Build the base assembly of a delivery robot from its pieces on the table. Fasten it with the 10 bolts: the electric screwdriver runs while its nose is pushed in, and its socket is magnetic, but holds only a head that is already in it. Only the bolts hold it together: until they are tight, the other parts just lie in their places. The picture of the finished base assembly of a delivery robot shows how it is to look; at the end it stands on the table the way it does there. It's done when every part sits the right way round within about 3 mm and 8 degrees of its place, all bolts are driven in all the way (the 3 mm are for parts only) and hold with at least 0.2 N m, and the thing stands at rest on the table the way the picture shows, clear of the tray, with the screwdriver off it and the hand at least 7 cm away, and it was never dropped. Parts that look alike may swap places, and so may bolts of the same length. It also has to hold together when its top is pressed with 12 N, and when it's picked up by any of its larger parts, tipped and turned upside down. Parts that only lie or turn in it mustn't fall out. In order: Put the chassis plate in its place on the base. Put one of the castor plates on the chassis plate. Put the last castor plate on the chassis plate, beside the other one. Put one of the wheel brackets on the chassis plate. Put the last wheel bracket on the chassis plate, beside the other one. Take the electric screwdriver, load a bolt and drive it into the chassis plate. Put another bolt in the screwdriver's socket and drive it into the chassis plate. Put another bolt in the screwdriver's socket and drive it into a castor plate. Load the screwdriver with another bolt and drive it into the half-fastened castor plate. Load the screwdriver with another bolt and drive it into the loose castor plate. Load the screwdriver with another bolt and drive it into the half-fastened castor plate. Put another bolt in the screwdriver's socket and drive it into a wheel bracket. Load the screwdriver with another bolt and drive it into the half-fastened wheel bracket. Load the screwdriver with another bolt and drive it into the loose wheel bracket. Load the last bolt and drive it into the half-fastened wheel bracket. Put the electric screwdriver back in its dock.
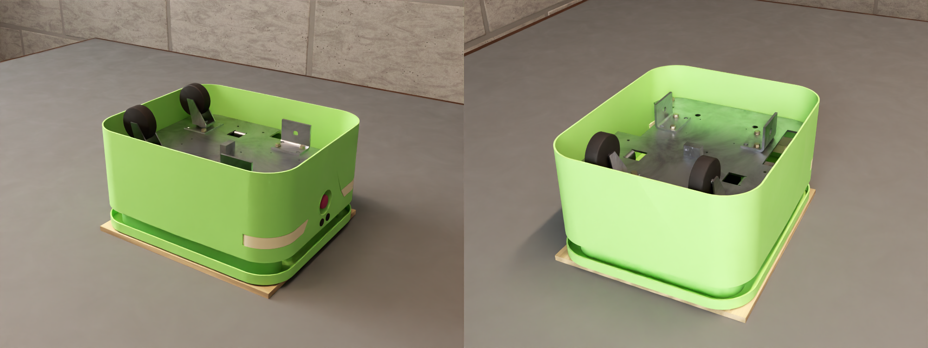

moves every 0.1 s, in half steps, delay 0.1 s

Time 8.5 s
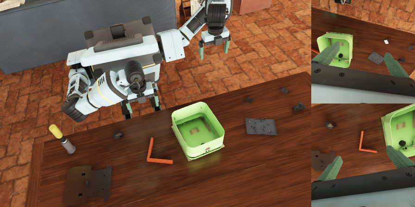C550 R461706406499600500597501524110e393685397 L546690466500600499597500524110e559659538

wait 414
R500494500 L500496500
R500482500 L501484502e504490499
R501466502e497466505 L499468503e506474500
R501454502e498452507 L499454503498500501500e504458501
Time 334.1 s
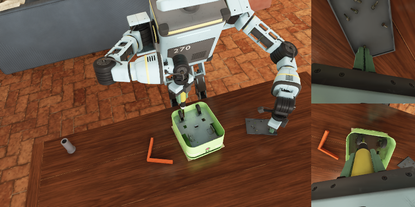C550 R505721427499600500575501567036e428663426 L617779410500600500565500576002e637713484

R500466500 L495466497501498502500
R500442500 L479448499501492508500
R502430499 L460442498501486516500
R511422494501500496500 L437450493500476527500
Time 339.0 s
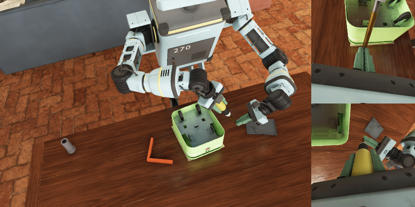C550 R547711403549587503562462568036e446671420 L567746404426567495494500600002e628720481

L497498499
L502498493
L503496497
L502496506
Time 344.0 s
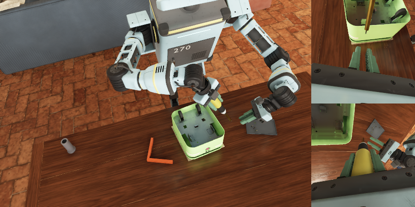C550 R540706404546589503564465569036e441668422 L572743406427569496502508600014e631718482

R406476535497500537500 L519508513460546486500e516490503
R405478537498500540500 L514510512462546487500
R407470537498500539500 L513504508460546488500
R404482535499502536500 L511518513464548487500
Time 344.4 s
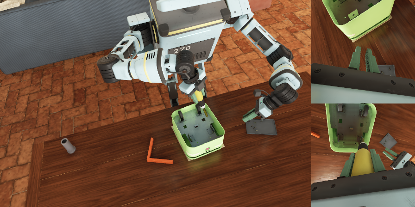C550 R520700411522598501570484569036e433657425 L577743408434575497537535586014e634716482

R412492533499500528500 L512510511464550487500
R425520529500500519500 L511508509465550488500
R449546519 L511508509467552488500
R476556510501500504500 L511508509467552488500
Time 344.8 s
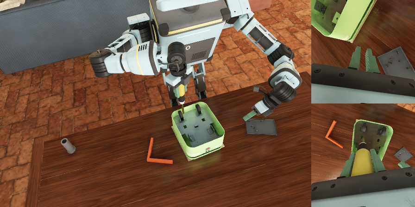C550 R502699418501600499572500569036e425655429 L579746411441581499568550554014e635716483

R495552504e493518498 L511508509469552489500
R503540501 L513508508469552489500e508490499
R501524502 L513508508471554488500
R500506500 L511502507471554488500
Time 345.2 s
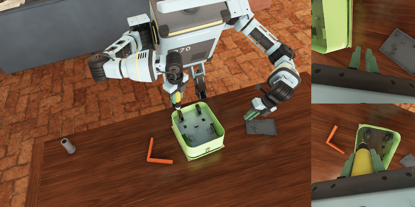C550 R499711419499600500572501569036e422659429 L581749413449586501586550510014e636715483

L508514512473554490500
L511506507473556490500
L513506506475556489500
L511508509475556489500
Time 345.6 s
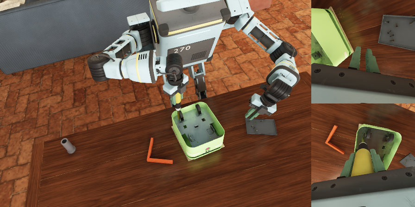C550 R499712419499600500572501569036e422659429 L584750414458591501584540463014e637713483

L511508509477558488500
L511508507477558488500
L511506507480558490500
L511506507482558489500
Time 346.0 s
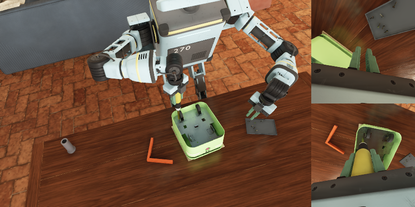C550 R499712419500600500572501569036e422659429 L586751416467594502562523425014e638712484

L511506507482558491500
L511508509484560490500
L511508509484560490500e509486501
L511506509486560490500
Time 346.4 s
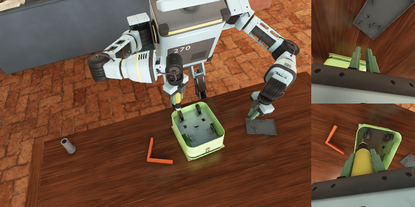C550 R499712419499600500572501569036e422659429 L589753418475597502523508403014e639710484

L513506508486560490500
L511508509488560489500
L511508509491560490500
L513508508491562490500
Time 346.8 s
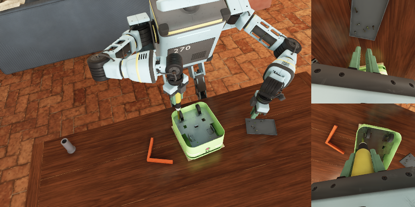C550 R499712419499600500572501569036e422659429 L591755420484599502478498403014e641708484

L514510510491562490500
L512508511492560490500
L514510512494560489500
L514512512497562490500
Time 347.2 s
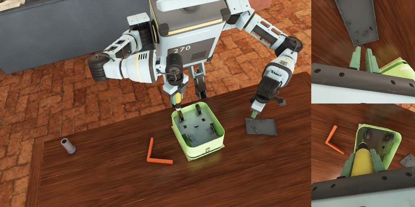C550 R499712419499600500572501569036e422659429 L594757422492600501436496424014e642706485

L514520512497556490500
L516530511498544492500
L514538512499530496500
L508536506499514498500
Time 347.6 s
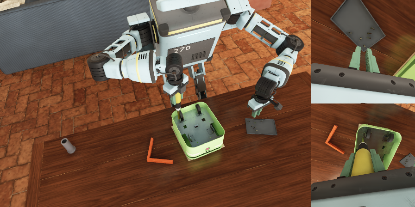C550 R499712419500600500572501569036e422659429 L597761425499600501410500456014e644706487

L503528503
hold
L500502500
hold
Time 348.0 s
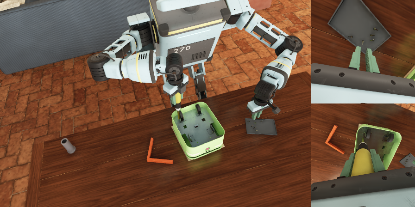C550 R499712419499600500572501569036e422659429 L598767426500600500408500462014e644708488

hold
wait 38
R502502499 L500506500500500500496
R504512499 L502518499
R504518499 L504530499500502500500
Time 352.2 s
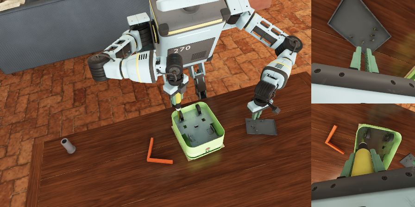C550 R499713419500600500572501569036e422660429 L598768426500600500408500462010e643708488

R502516499 L504534499
R502514499 L504530499500502500500e498504501
R501512502 L502526499
R501508502 L500522500
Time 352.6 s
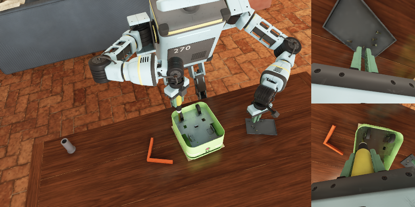C550 R499717419499600500572501569036e423662428 L599775425500600501407500463010e643710488

R500506500 L500520500
R500504500 L500512500
R500502500 L498506501
hold
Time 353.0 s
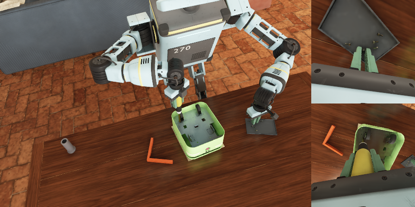C550 R499719419499600500572501569036e423663428 L599778425500600500407500463010e642711488

L500502500
L500500500500500500497
L500500500500500500504
hold
L500500500500500500506
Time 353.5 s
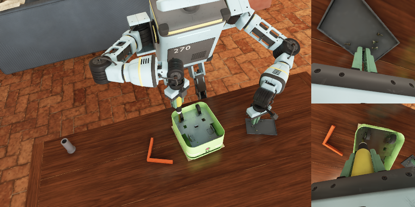C550 R499719419499600500572501569036e423663428 L599779425500600500407500463007e642711488

L502500499
L505500496
L510500491
hold
L503500497498500501515
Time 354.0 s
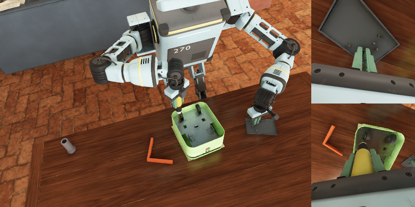C550 R499719419499600500572501569036e423663428 L600779424500600501407500463006e642711488

L500500500498500501503
hold
L497500505
L496500508
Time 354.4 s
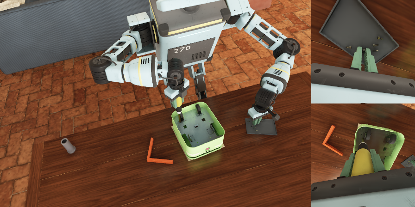C550 R499719419499600500572501569036e423663428 L600779424500600500407500463009e642711488

L499500509
L499500509
L497502505
L499502503
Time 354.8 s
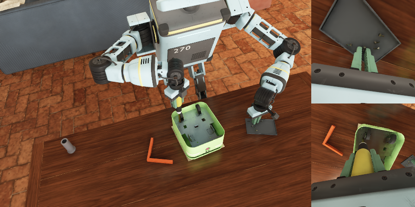C550 R499719419499600500572501569036e423663428 L600779426500600500407500463009e642711489

hold
L499502503502500499491
hold
hold
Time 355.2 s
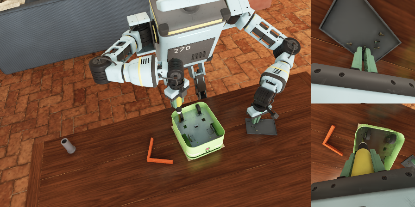C550 R499719419499600500572501569036e423663428 L600779426500600500407500463002e642711489

L500502500
hold
hold
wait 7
R501502497
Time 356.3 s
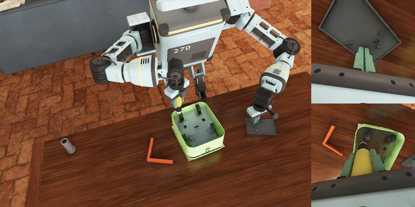C550 R499719419499600500572501569036e423663428 L599779426500600500407500463002e642711489

R502506493
R500504500
R499502509
R499502504
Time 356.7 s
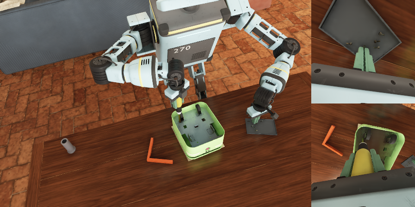C550 R499720419499600500572501569036e423663428 L599779426500600500407500463002e642711489

R502500493
R502500493
R500500500
R501502502
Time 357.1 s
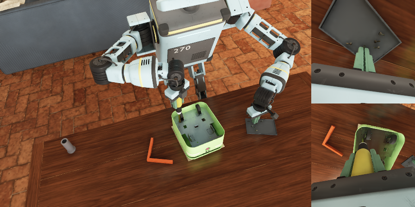C550 R499720419499600501572500569036e423663428 L599779426500600500407500463002e642711489

R500506500
R500510500
R500512500
R500512500
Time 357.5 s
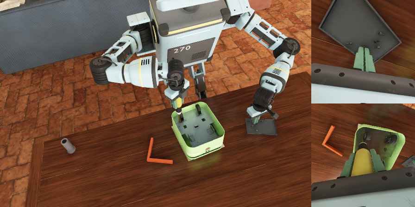C550 R499720419499600500572501569036e423663428 L599779426500600500407500463002e642711489

hold
hold
hold
R501508497500502500500
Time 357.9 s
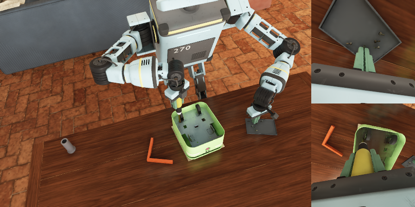C550 R499721419499600500572501569036e423664428 L599779426500600500407500463002e642711489

hold
hold
R502508499
R501508502
